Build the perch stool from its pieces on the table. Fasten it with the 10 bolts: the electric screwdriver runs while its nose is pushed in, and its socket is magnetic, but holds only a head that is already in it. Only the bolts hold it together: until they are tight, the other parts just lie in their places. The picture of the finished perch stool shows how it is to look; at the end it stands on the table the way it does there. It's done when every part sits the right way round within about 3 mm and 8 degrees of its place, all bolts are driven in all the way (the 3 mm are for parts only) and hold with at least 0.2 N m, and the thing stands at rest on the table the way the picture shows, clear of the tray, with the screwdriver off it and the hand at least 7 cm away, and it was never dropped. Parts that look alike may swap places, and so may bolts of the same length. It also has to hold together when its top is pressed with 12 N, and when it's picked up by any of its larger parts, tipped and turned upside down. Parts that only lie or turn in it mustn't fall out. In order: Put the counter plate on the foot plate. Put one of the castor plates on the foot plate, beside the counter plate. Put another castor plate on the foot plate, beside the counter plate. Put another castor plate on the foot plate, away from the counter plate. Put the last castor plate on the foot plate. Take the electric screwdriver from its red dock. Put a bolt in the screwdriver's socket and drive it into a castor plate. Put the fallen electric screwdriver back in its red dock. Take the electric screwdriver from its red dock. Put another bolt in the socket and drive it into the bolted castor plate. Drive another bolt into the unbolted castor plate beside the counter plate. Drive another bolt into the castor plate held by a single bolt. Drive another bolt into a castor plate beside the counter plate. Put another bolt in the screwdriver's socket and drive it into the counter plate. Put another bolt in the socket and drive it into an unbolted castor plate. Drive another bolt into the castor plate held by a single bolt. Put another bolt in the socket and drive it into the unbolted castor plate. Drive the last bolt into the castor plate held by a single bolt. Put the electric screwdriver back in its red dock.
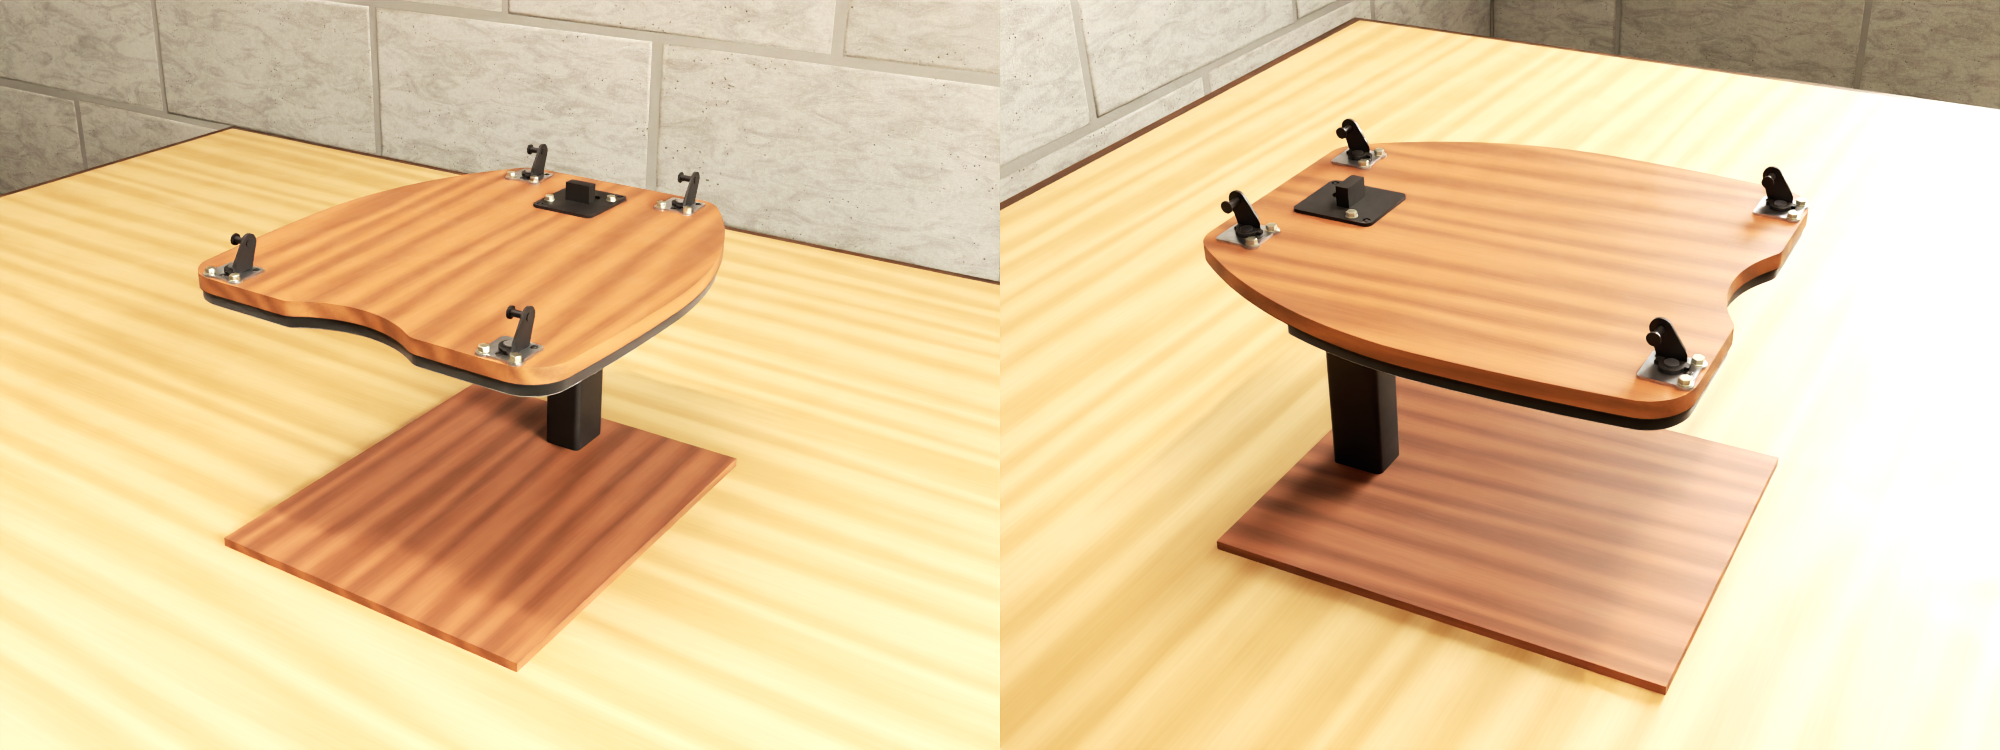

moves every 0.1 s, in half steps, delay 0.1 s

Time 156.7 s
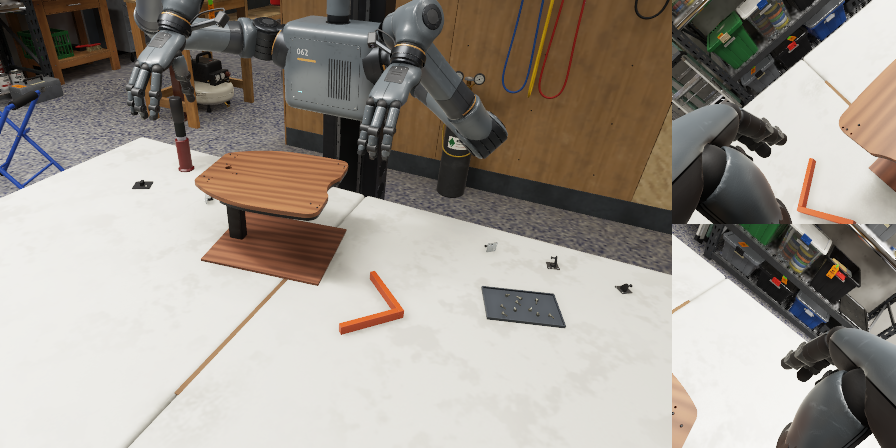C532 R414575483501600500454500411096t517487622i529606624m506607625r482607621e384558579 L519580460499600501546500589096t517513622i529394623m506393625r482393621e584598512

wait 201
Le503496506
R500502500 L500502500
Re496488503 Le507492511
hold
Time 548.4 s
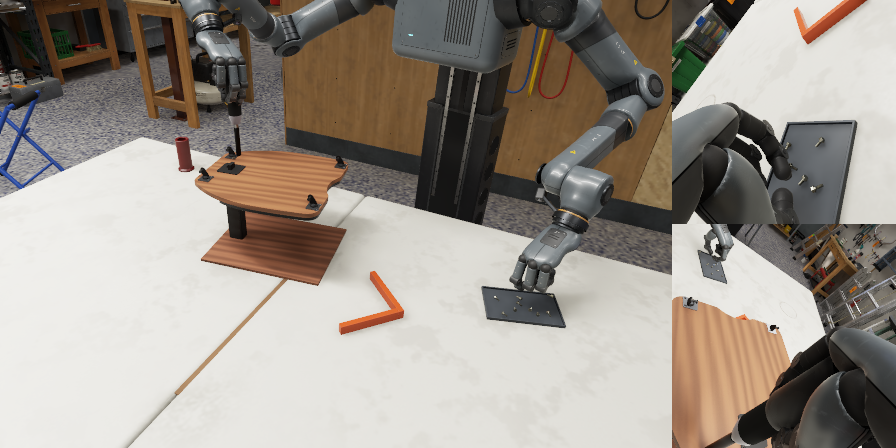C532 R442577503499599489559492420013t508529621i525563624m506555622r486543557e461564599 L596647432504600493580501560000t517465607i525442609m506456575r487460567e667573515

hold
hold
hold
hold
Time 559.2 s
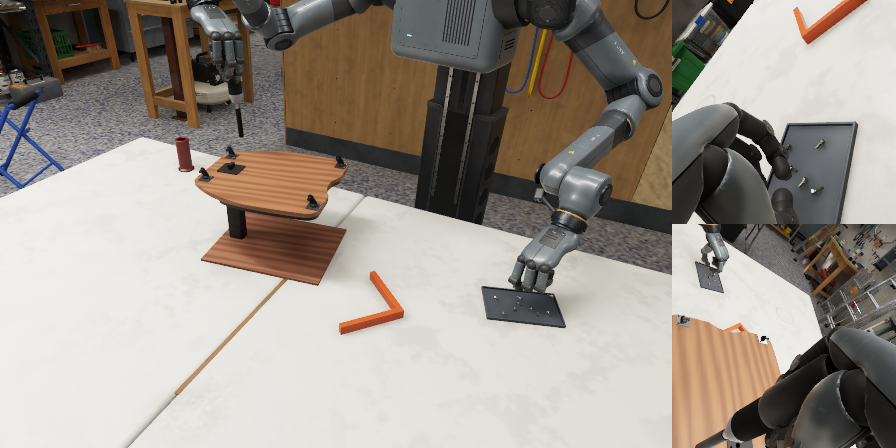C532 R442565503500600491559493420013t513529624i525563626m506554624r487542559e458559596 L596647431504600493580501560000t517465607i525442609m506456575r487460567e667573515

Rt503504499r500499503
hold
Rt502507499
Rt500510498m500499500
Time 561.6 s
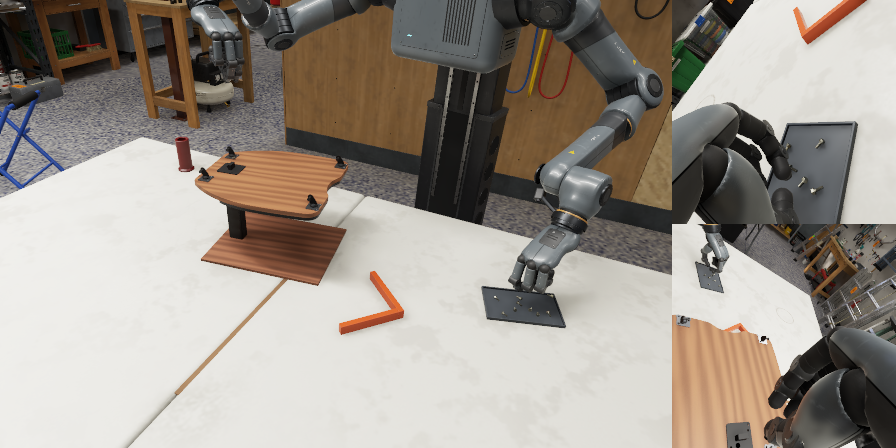C532 R442565503500600491559493420008t517534624i525559625m506559625r487540567e458559596 L596647431504600493580501560000t517465607i525442609m506456575r487460567e667573515

hold
hold
hold
hold
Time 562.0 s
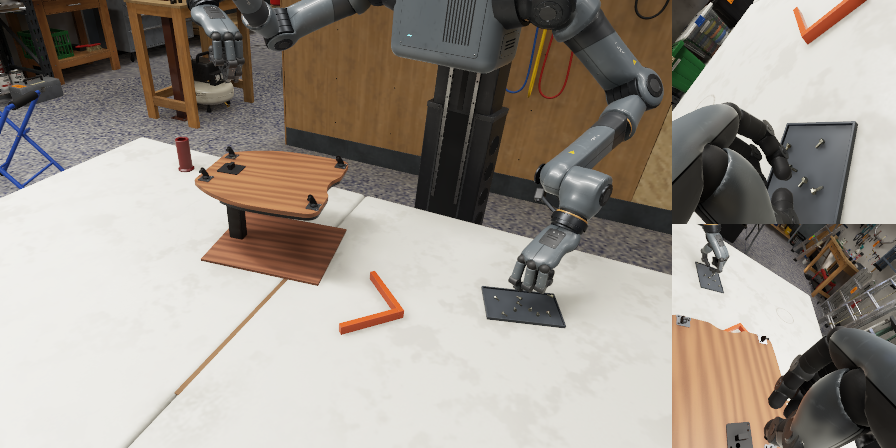C532 R442565503500600491559493420008t517534624i525559625m506559625r487540567e458559596 L596647431504600493580501560000t517465607i525442609m506456575r487460567e667573515

hold
hold
hold
hold
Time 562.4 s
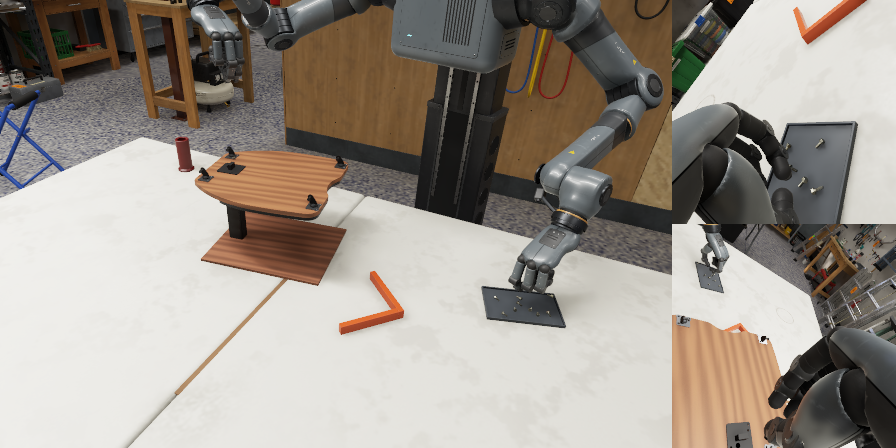C532 R442565503500600491559493420008t517534624i525559625m506559625r487540567e458559596 L596647431504600493580501560000t517465607i525442609m506456575r487460567e667573515

hold
hold
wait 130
L498494500
L494480499
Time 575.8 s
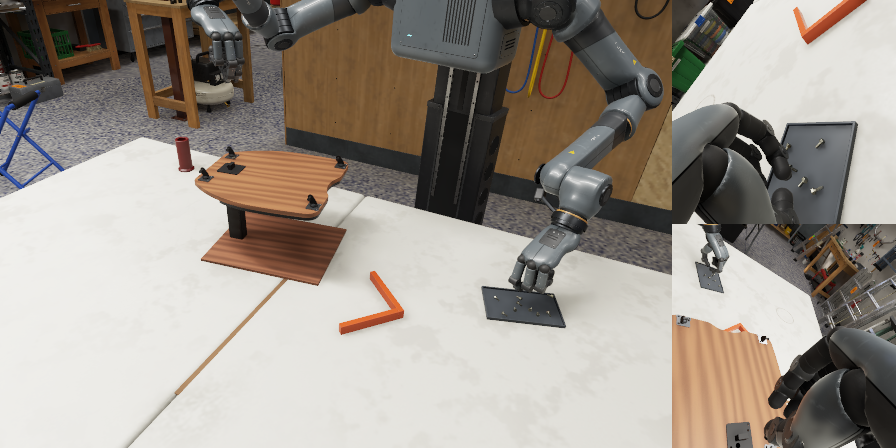C532 R442565503500600491559493420008t517534624i525559625m506559625r487540567e458559596 L596646431504600493580501560000t517465607i525442609m506456575r487460567e667573515

L502504500
hold
hold
hold
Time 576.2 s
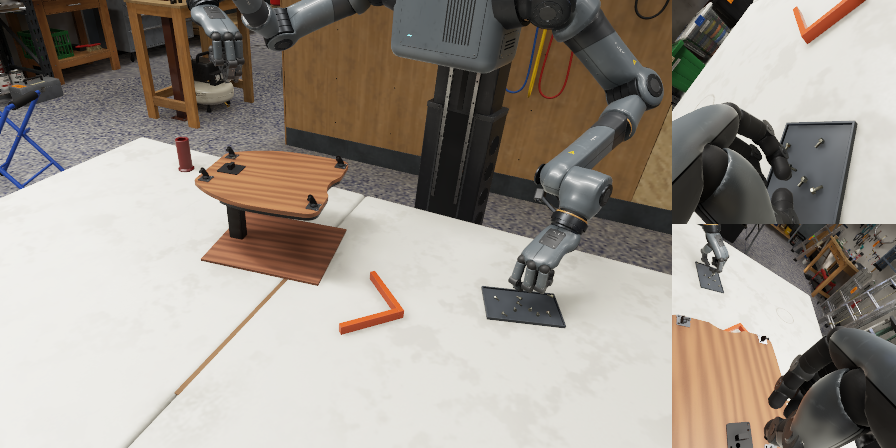C532 R442565503500600491559493420008t517534624i525559625m506559625r487540567e458559596 L596647431504600493580501560000t517465607i525442609m506456575r487460567e667573515

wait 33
L500498500
L494486499
L486470496
L473456491502500500500
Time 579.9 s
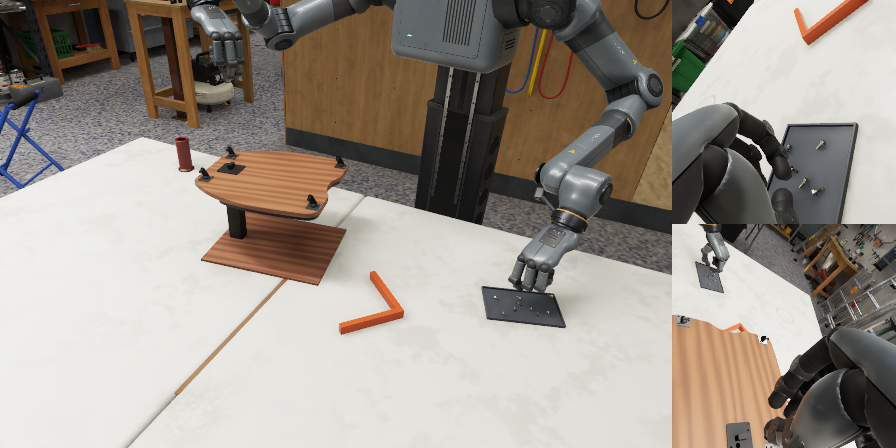C532 R442565503500600491559493420008t517534624i525559625m506559625r487540567e458559596 L595645431504600493580501560000t517465607i525442609m506456575r487460567e667572515

L459446487
L448438481502502502500
L440434478504502502500
L434430480
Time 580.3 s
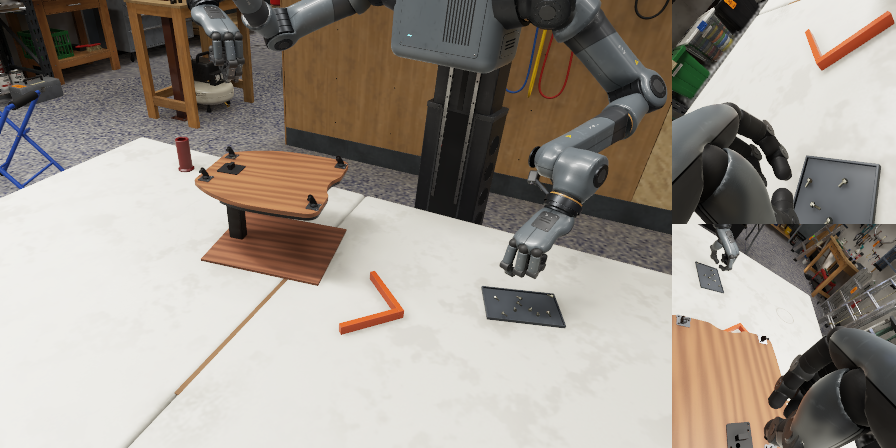C532 R442565503500600491559493420008t517534624i525559625m506559625r487540567e458559596 L585632428503600495580501560000t517465607i525442609m506456575r487460567e665573507

L432430483
L432428483502500502500
L434428484
L435430488502502500500
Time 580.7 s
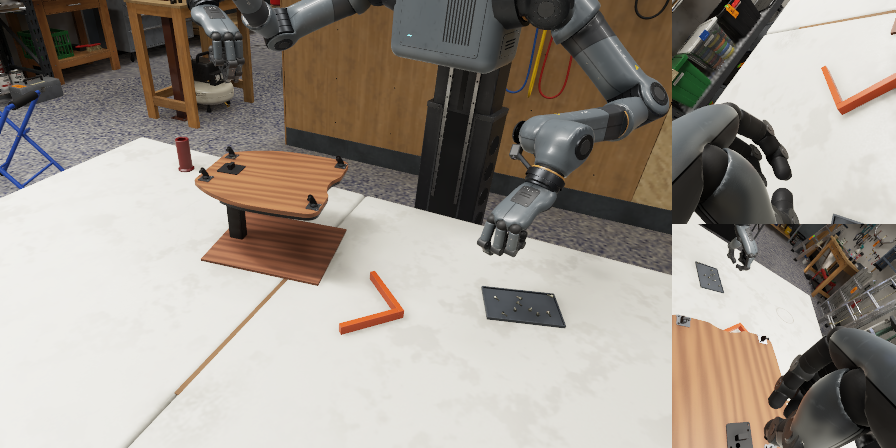C532 R442565503500600491559493420008t517534624i525559625m506559625r487540567e458559596 L570617424502600496580501559000t517465607i525442609m506456575r487460567e658574495

L437430490504502500500
L436428494
L436428496502500502500
L442432499502502502500
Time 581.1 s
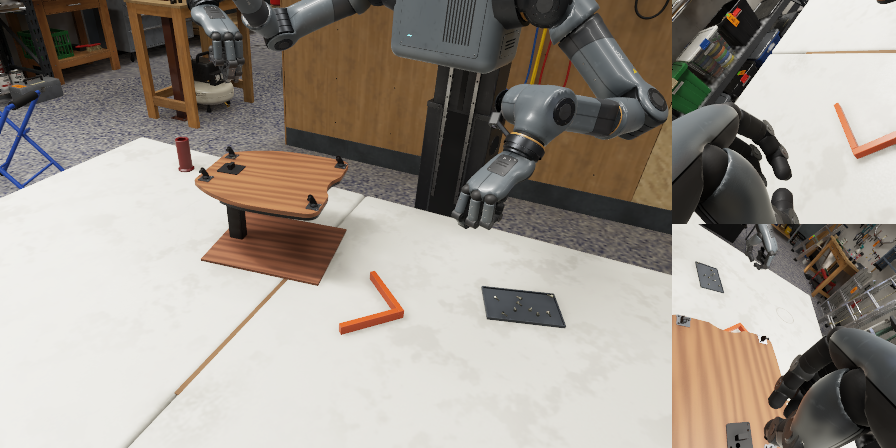C532 R442565503500600491559493420008t517534624i525559625m506559625r487540567e458559596 L556601422502600498581500559000t517465607i525442609m506456575r487460567e648574482

L448440500502502502500
L456448499502500502500
L462458497504500502500
L470468498
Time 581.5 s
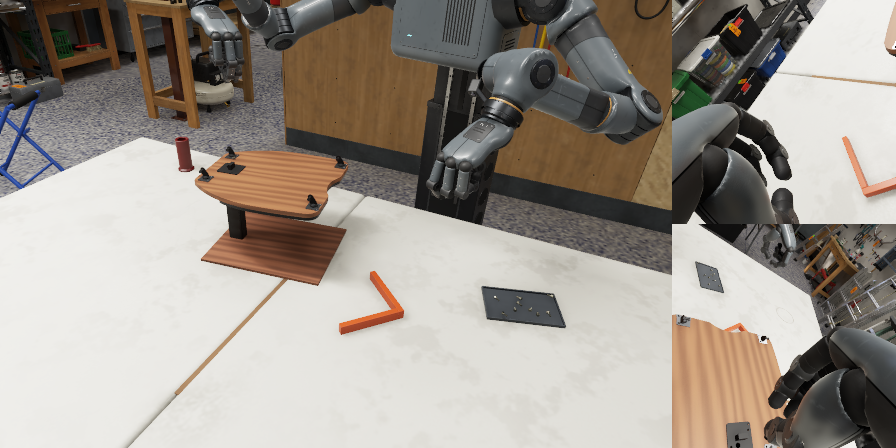C532 R442565503500600491559493420008t517534624i525559625m506559625r487540567e458559596 L545588422500600500581500558000t517465607i525442609m506456575r487460567e639572473

L476474499502502502500
L486484500
L496494500
hold
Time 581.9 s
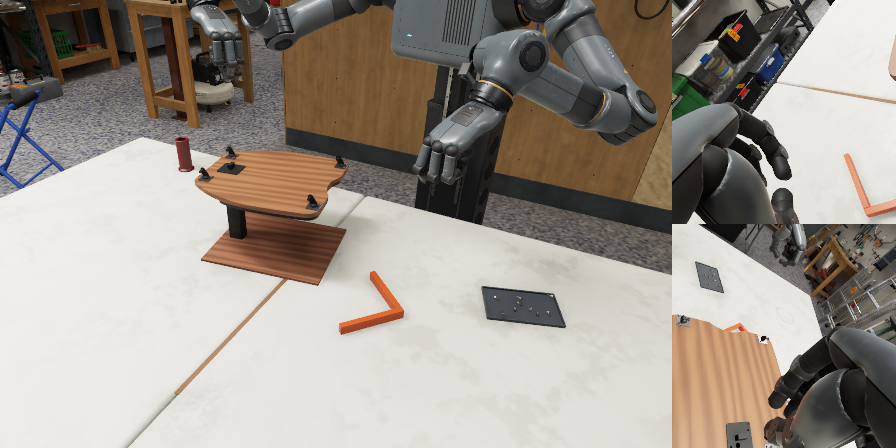C532 R442565503500600491559493420008t517534624i525559625m506559625r487540567e458559596 L540584422499600501582500557000t517465607i525442609m506456575r487460567e636571470

hold
hold
B499500500
B494500500
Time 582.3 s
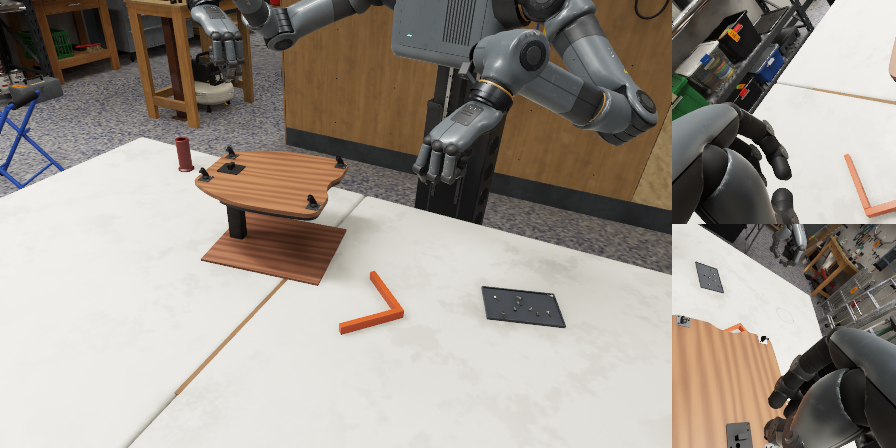C532 R442565503500600491559493420008t517534624i525559625m506559625r487540567e458559596 L540584422499600501582500557000t517465607i525442609m506456575r487460567e636571470

B486500500
B479500500
B472500501
R506496503 L505496505 B465500501
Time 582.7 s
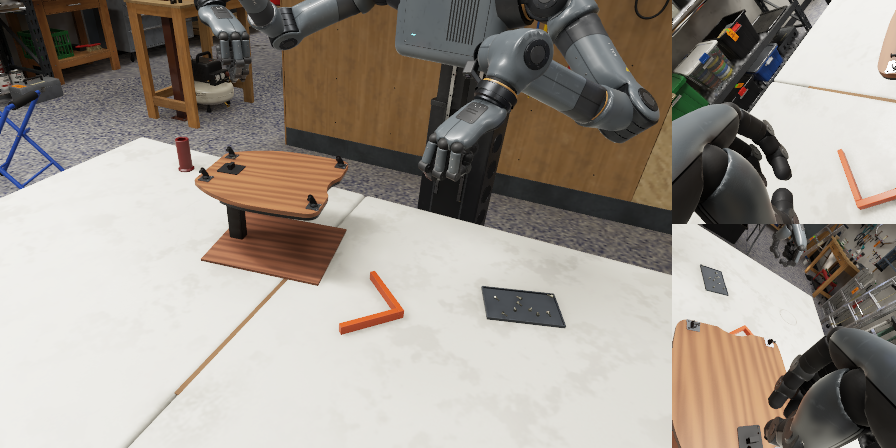C532 R447565510500600491559493420008t517534624i525559625m506559625r487540567e464559603 L546584428499600501582500557000t517465607i525442609m506456575r487460567e642571477

B458500501
B452500501
B447500501
L504496502 B443500501
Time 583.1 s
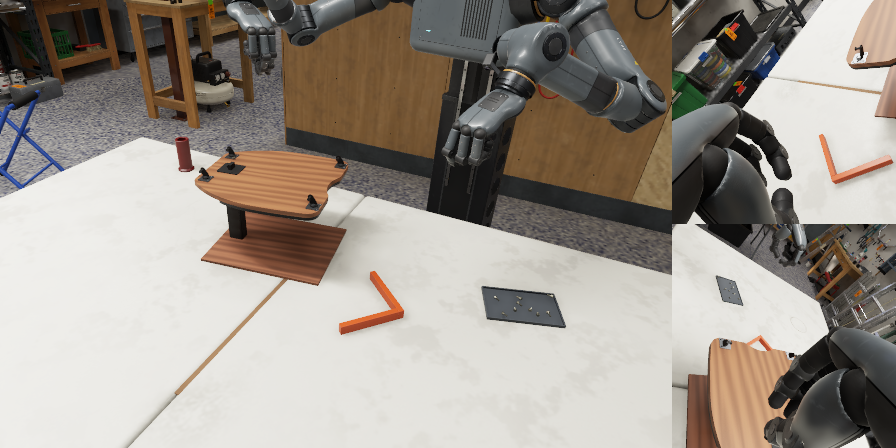C532 R461565525500600491559493420008t517534624i525559625m506559625r487540567e477559619 L559584444499600501582500558000t517465607i525442609m506456575r487460567e655571493

B438500502
B435500502
B433500501
B430500501
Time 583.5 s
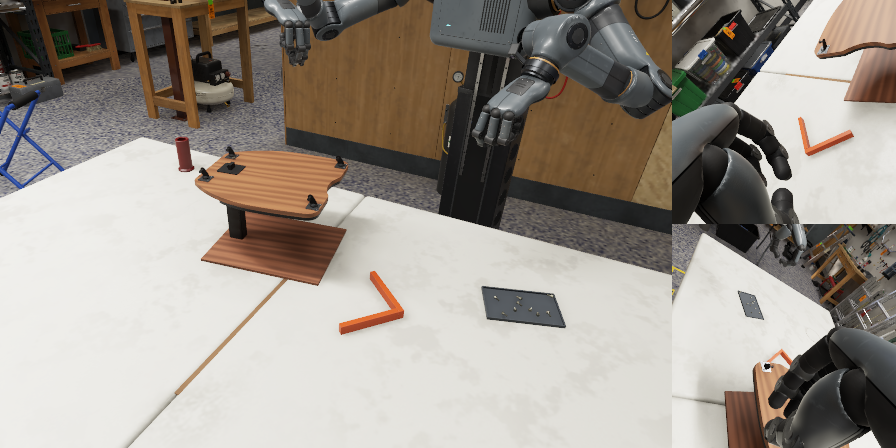C532 R479565547500600491559493420008t517534624i525559625m506559625r487540567e495559640 L578584466499600501582500558000t517465607i525442609m506456575r487460567e674571515

L500500502 B429500501
B430500501
B431500501
B432500501
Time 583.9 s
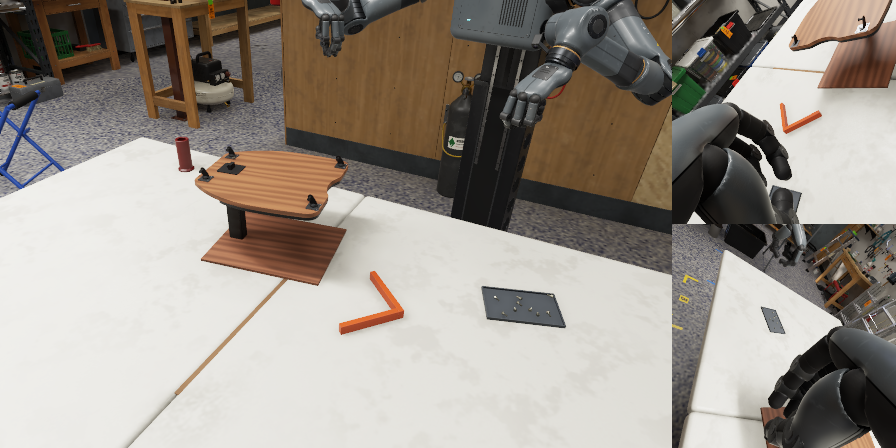C532 R499565571500600491560493420008t517534624i525559625m506559625r487540567e514559664 L599584490499600501581500558000t517465607i525442609m506456575r487460567e694571540

B434500501
B437500501
B441500501
B445500501
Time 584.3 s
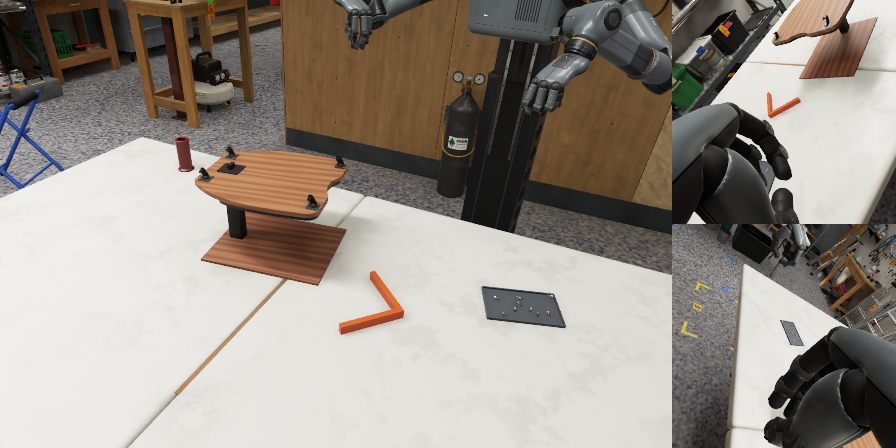C532 R517565593500600491560493420008t517534624i525559625m506559625r487540567e532559685 L617583512499600501581500558000t517465607i525442609m506456575r487460567e712571562

B450500501
B457500501
R496502498 L496502498 B463500500
R496502500 L494502497 B469500500
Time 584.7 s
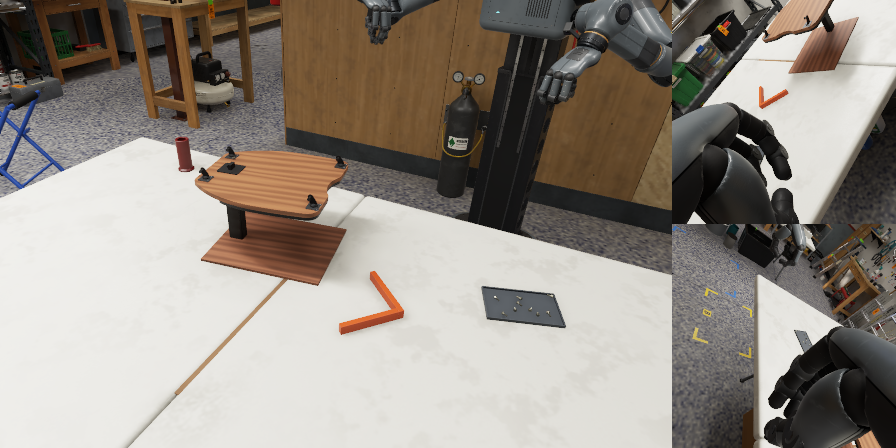C532 R530565608500600491560493420008t517534624i525559625m506559625r487540567e544559701 L630583528499600501581500559000t517465607i525442609m506456575r487460567e725571577

B476500500
B484500500
B491500500
hold
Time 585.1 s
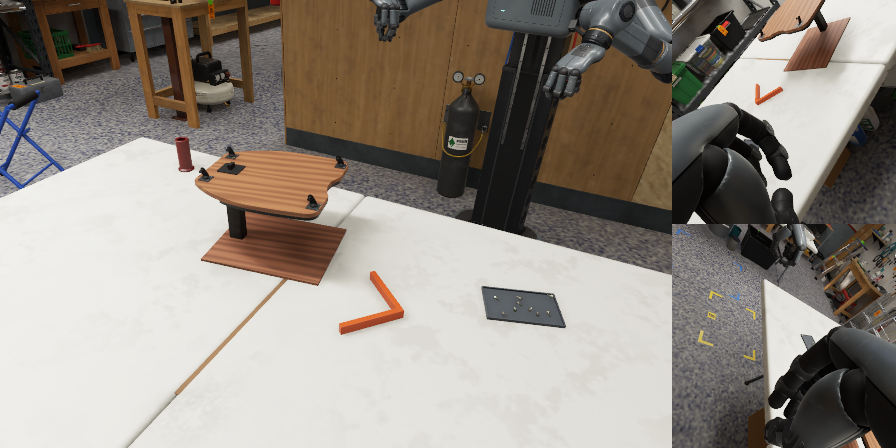C532 R535565614500600491560493420008t517534624i525559625m506559625r487540567e549559707 L634583534499600501581500559000t517465607i525442609m506456575r487460567e729571584

hold
hold
hold
hold
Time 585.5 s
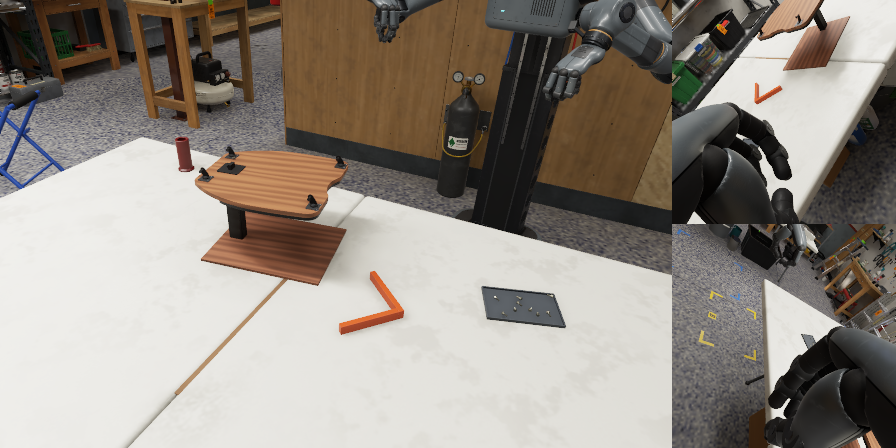C532 R534565614500600491560493420008t517534624i525559625m506559625r487540567e549559707 L634584533499600501581500559000t517465607i525442609m506456575r487460567e729571583

hold
hold
hold
hold
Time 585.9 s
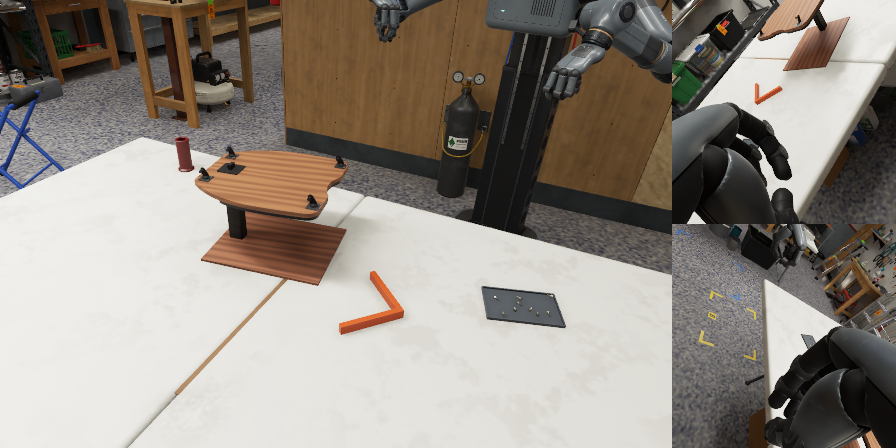C532 R534565614500600491560493420008t517534624i525559625m506559625r487540567e549559707 L634584533499600501581500559000t517465607i525442609m506456575r487460567e729571583

hold
hold
hold
hold
hold
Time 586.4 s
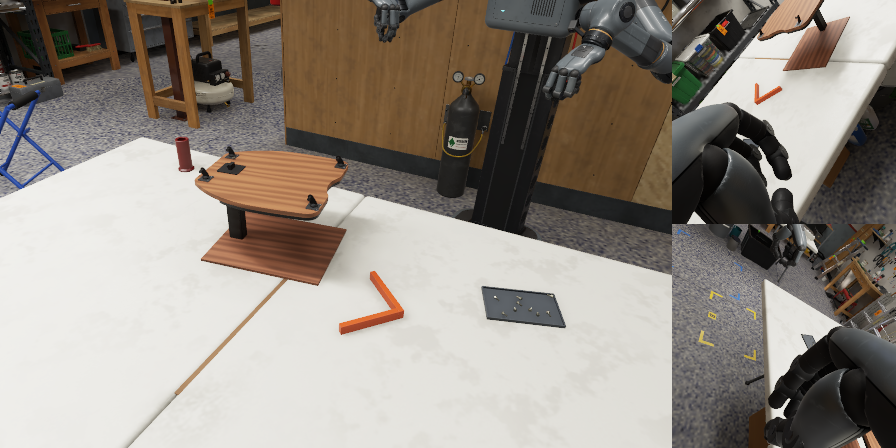C532 R534565614500600491560493420008t517534624i525559625m506559625r487540567e549559707 L634584533499600501581500559000t517465607i525442609m506456575r487460567e729571583

hold
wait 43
R500500502 L498500500 B500500497
R497500508500502500500 L492500503500502500500 B500500490
R489500521500504500500 L479500507500504500500 B500500480
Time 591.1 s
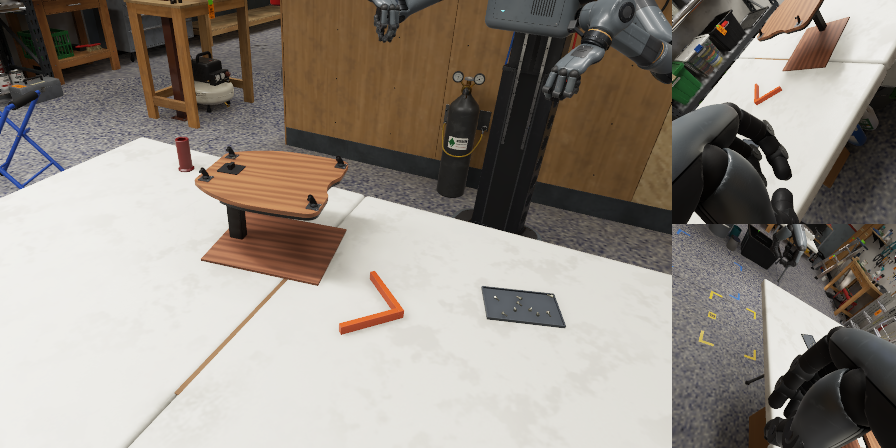C532 R534565616500600491559493419008t517534624i525559625m506559625r487540567e550559709 L632584534499600501582500557000t517465607i525442609m506456575r487460567e728571583

R484500534500506500500 L464498512500506500500 B500500470
R481500542500508500500 L456498515500508500500 B500500461
R480500544500508500500 L458500517500508500500 B500500453
R487500541500508500500 L462498515500508500500 B500500447
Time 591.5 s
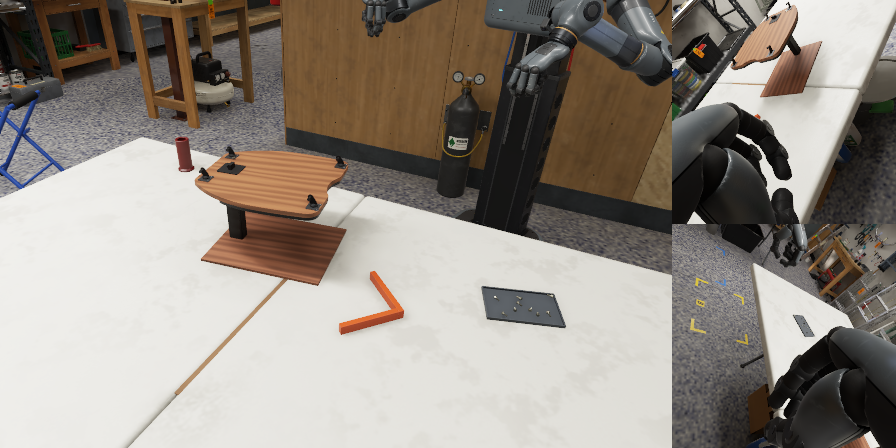C532 R524565640498600491545493411008t517534624i525559625m506559625r487540567e555559729 L607584543499600501590500543000t517465607i525442609m506456575r487460567e710571575

R492500533500506500500 L468498514500506500500 B500500441
R494500530500506500500 L474500517500506500500 B500500435
R496500530500506500500 L476500517500506500500 B500500430
R499500528500504500500 L478498517498504502500 B500500426
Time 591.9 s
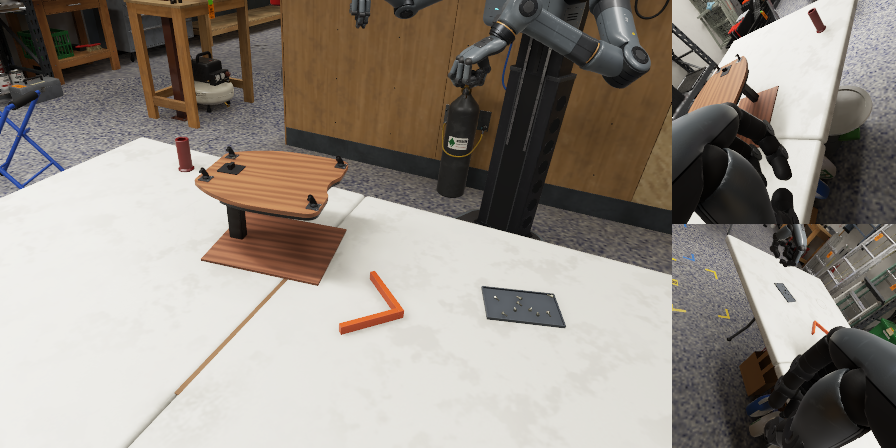C532 R518565676496600492522493403008t517534624i525559625m506559625r487540567e569560755 L575584562500600502598499520000t517465607i525442609m506456575r487460567e682571569

R499498524500504500500 L482498516500504502500 B500500422
R501500520500504500500e509506505 L486498514500504500500 B500500420
R502498514 L493500509 B500500419
R503500508500502500500 L497502506500502500500 B500500419
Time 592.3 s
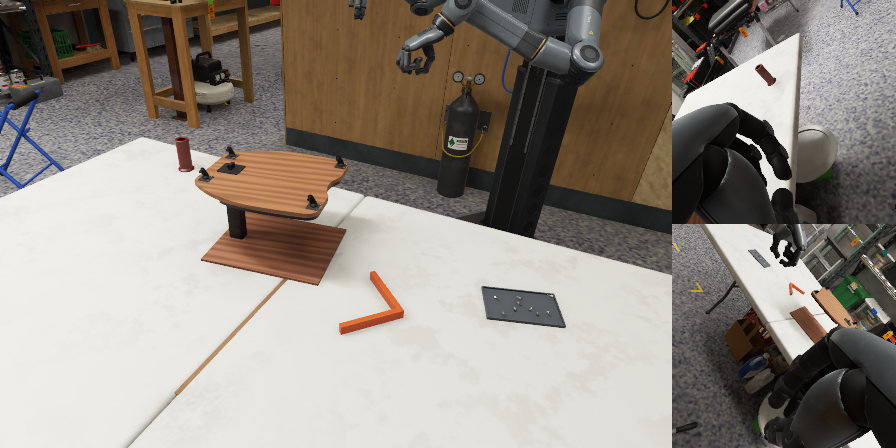C532 R521565718494600493495493400008t517534624i525559625m506559625r487540567e592560779 L546584592500600501600500493000t517465607i525442609m506456575r487460567e651570570

B500500421
R500498498 L502498498 B500500422
R499498492500498500500 L505498495 B500500426
R496500487 L505500489500498500500e508508501 B500500431
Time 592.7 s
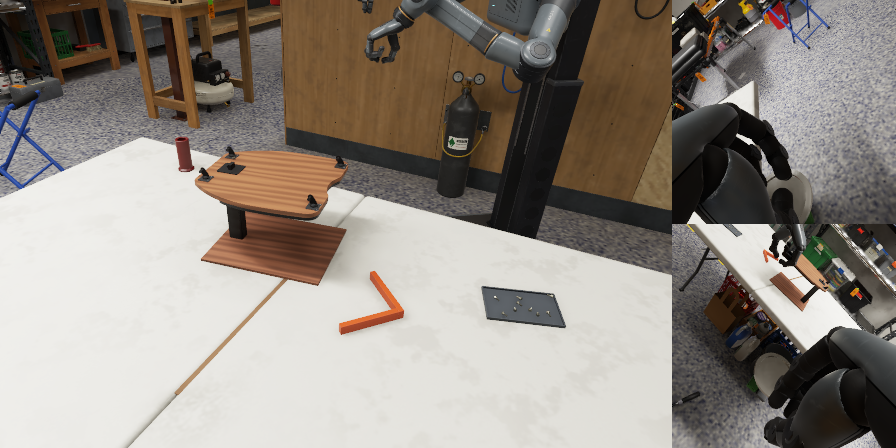C532 R533565752493600494472493404008t517534624i525559625m506559625r487540567e616560794 L528584624501600501595500469000t517465607i525442609m506456575r487460567e625570578

R492500483500496500500 L508500481500496500500 B500500436
R491500479500494500500 L509500477500494500500 B500500442
R487498474500494500500 L509500473500494500500 B500500450
R483500472500496500500 L510500469500494500500 B500500458
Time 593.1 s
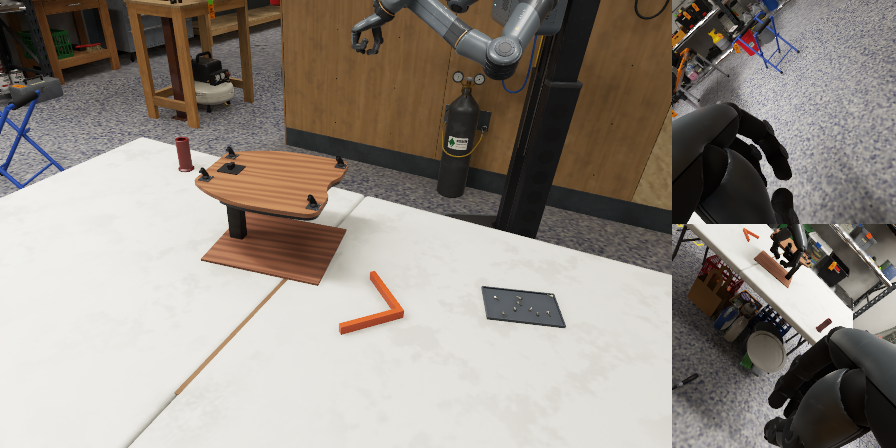C532 R545565771492600495458493409008t517534624i525559625m506559625r487540567e634560801 L520584646501600501590500456000t517465607i525442609m506456575r487460567e609572586

R480498469500494500500 L509500463500494500500 B500500465
R480500469500492500500 L509500463500494500500 B500500474
R478500469502492500500 L509500461500492500500 B500500483
R474498467502494500500 L509500459500492500500 B500500492
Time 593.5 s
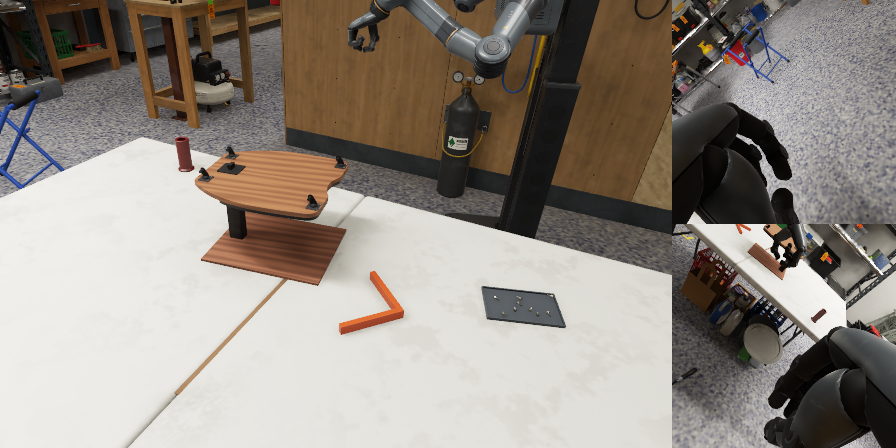C532 R548565776492600496455493411008t517534624i525559625m506559625r487540567e638559802 L519584651501600501588500453000t517465607i525442609m506456575r487460567e606572588

R474498465500494500500 L509500459500492500500 B506500498
R480500469500494500500 L508500465500494500500 B518500501
R482502482500496500500 L501504478500496500500 B532500501
R483506494 L491506491500498498500 B544500500
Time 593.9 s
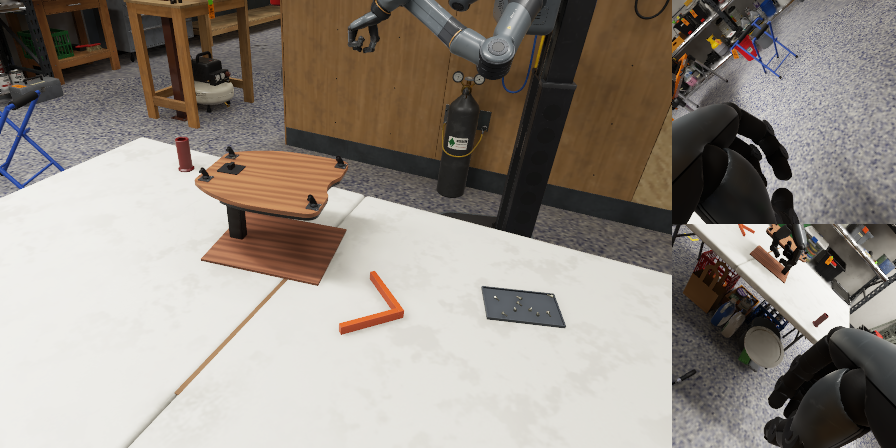C532 R538564771492600496459493409008t517534624i525559625m506559625r487540567e625559802 L515583645499600501590501457000t517465607i525442609m506456575r487460567e603572586

B552500500
B554500500
R500500500 B551500500
R506496497500498500500 B542500500
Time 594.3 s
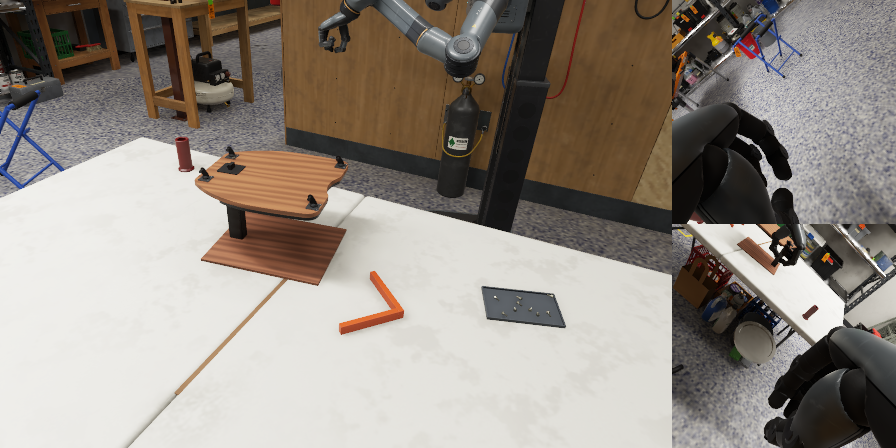C532 R513565775493600496458493409008t517534624i525559625m506559625r487540567e603559806 L490584649501600501590500457000t517465607i525442609m506456575r487460567e580571590

R506496497 B530500501
L508496497 B515500501
R506496497 L508496497 B504500503
R507494493 L513494492500498502500 B499500508
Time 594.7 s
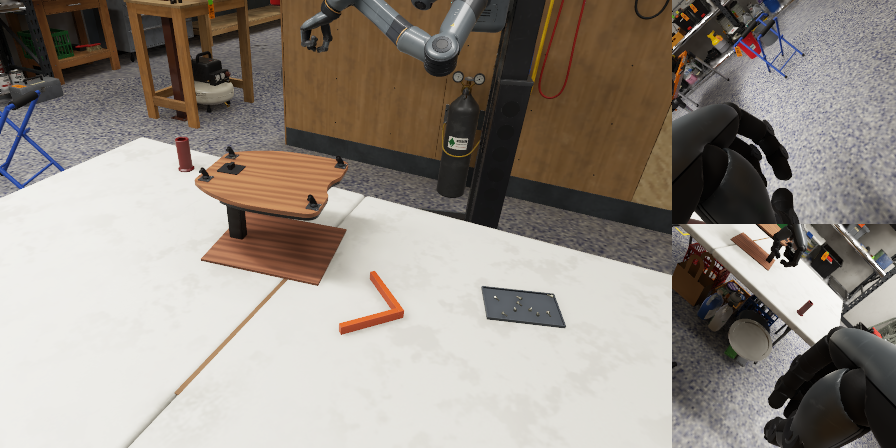C532 R504566776493600495460493409008t517534624i525559625m506559625r487540567e594559807 L482584650501600501590500457000t517465607i525442609m506456575r487460567e573571591

R498494484500498502500 L512494481500496502500 B499500516
R483500474500494500500 L508500471500494500500 B500500526
R474502467500492500500 L505504462500494498500 B500500534
R476502465500492500500 L507504461500494500500 B500500540
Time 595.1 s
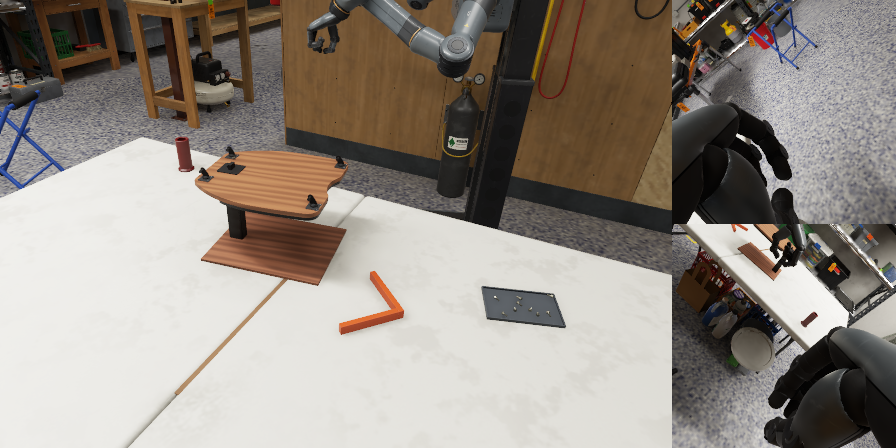C532 R497565762493600494470492405008t517534624i525559625m506559625r487540567e582559802 L488583634500600501594500467000t517465607i525442609m506456575r487460567e584571585

R486498468502494500500 L514500466500494500500 B500500545
R493496473502496500500 L520498472500494500500 B500500551
R493498473500494500500 L517498476500494500500 B500500557
R491500473 L515500476500494500500 B500500563
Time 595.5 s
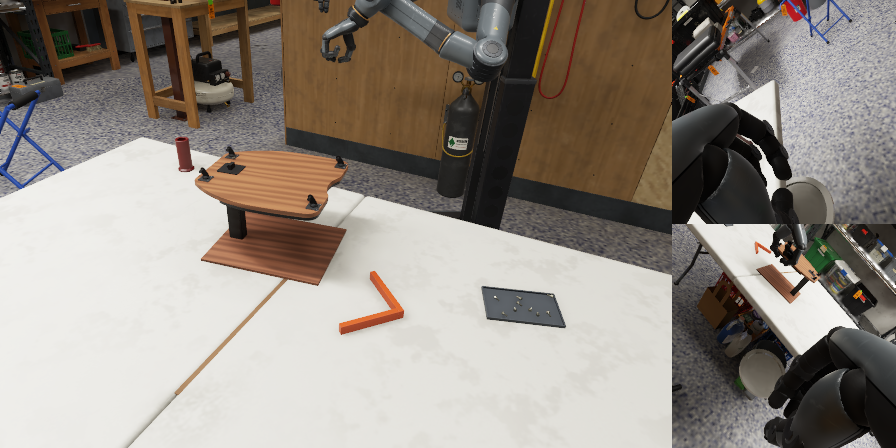C532 R486565733494600494489493401008t517534624i525559625m506559625r487540567e561558789 L503583606500600501599500487000t517465607i525442609m506456575r487460567e606571578

R491502473500496500500 L513502475500494500500 B500500568
R495500473500494500500 L515502478500496500500 B500500572
R499498478 L516498482500496500500 B500500575
R500498482500496502500 L516498488500496500500 B500500579
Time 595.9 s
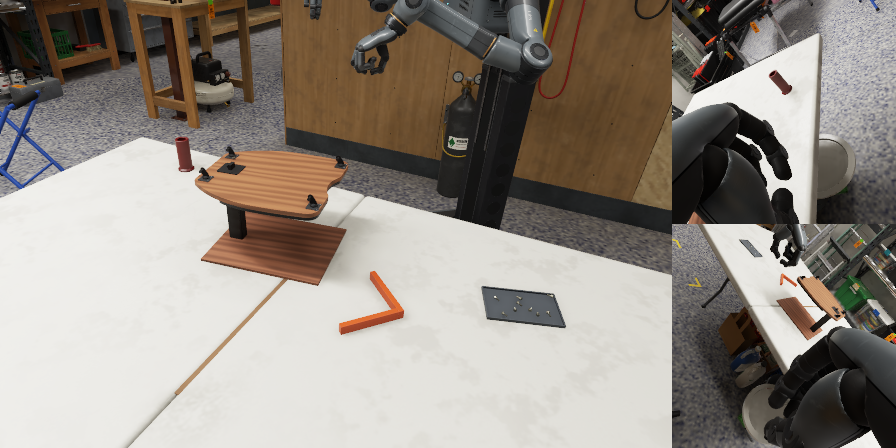C532 R479565695497600493514493401008t517534624i525559625m506559625r487540567e539557768 L528584576500600501599500512000t517465607i525442609m506456575r487460567e635571575

R502500484 L515500490 B500500581
R502500486500498500500 L511500493500498500500 B500500582
R501498490 L507498495 B500500582
R500498496 L504500497 B500500583
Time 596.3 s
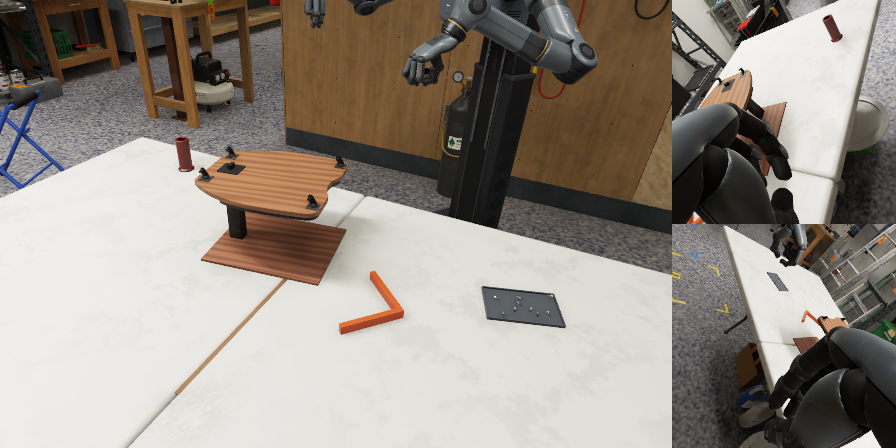C532 R484565654498600492540493409008t517534624i525559625m506559625r487540567e522557740 L562584553499600501592500538000t517465607i525442609m506456575r487460567e666571580

L504500500 B500500583
B500500581
R500500504 L498498502 B500500578
R497500510 L490500503 B500500574
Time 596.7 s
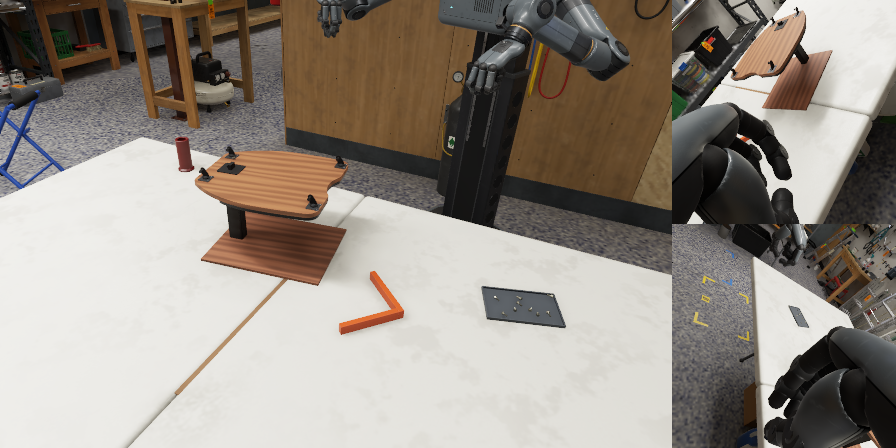C532 R498565618500600492561493421008t517534624i525559625m506559625r487540567e513557711 L599584540499600501580500560000t517465607i525442609m506456575r487460567e692571592

R492500515500502500500 L485500504500502500500 B500500570
R490500517498504500500 L483498504500504500500 B500500567
R490500517498504500500 L481498504 B500500561
R488500519500504500500 L477500503500504500500 B500500556
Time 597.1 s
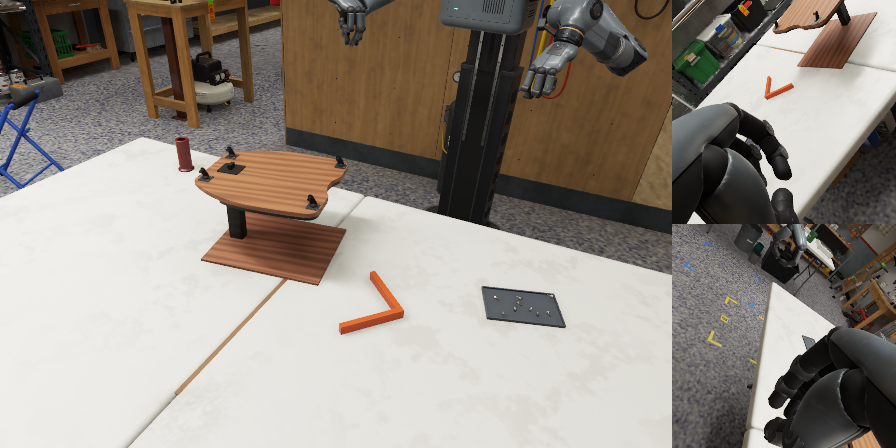C532 R513565595502600491575493434008t517534624i525559625m506559625r487540567e511558690 L627584536499600501568500574000t517465607i525442609m506456575r487460567e709571604

R485500520500504500500 L475500503500504500500 B500500550
R483500520500504500500 L472498501500504500500 B500500543
R479500524500506500500 L470500500500506500500 B500500536
R477500525500506500500 L466500500500506500500 B500500530
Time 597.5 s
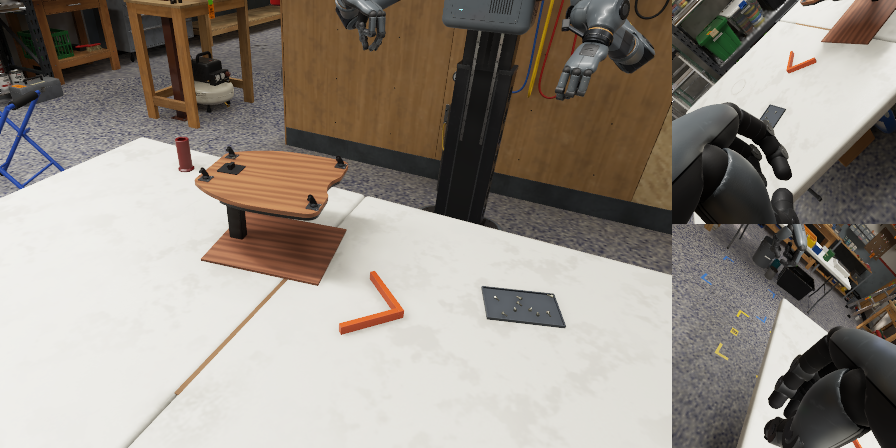C532 R523565584503600491581493442008t517534624i525559625m506559625r487540567e511558677 L642584536499600501560500580000t517465607i525442609m506456575r487460567e718571612

R477500525500506500500 L466500500500506500500 B500500522
R477498525500506500500 L466498500500508500500 B500500514
R474500527500506500500 L464498500500508500500 B500500507
R475500525500506500500 L464500498500506500500
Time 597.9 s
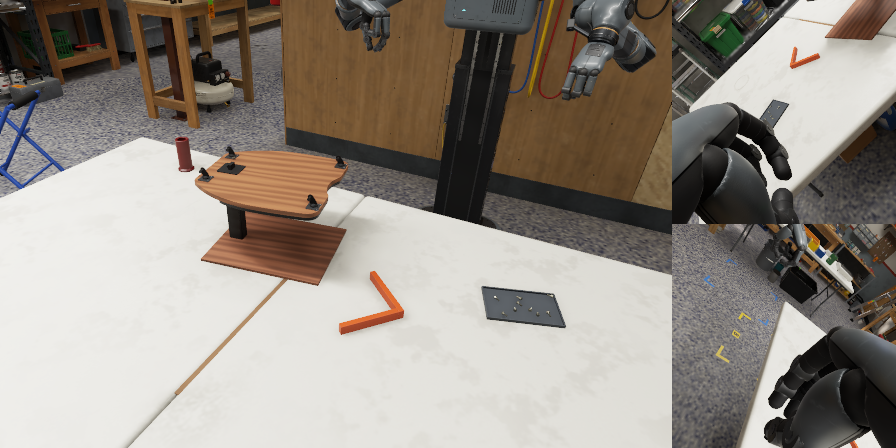C532 R523565584502600491581493442008t517534624i525559625m506559625r487540567e510559677 L642584536499600501560500580000t517465607i525442609m506456575r487460567e718571612

R479500522500506498500 L470500498498504500500
R486500514 L480498500498504500500
R493500507502502500500 L490500501
L498500500
